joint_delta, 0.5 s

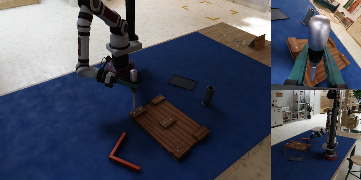R joints 58 44 119 38 94 -39, 322 -106 149, 60 74 -30, 78 -45 43, 29. Camera 923 -510 741, -63 42 -65, 55 83 1

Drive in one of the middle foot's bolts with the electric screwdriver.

R453451447462546711471
